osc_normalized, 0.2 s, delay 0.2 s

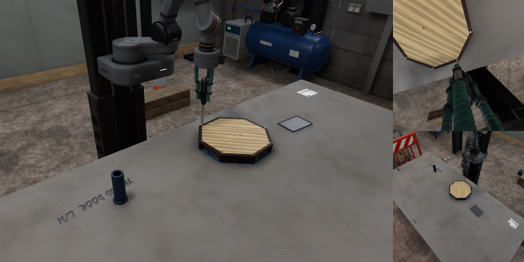R 347 180 187, -2 1 -100, 43 -90 -2, 36. Base. Camera 1184 -618 715, -63 58 -52, 66 75 4

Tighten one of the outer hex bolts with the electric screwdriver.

[-0.003, -0.004, -0.012, 0.000, 0.000, 0.000, 0.59, 0.000, 0.000, 0.000]
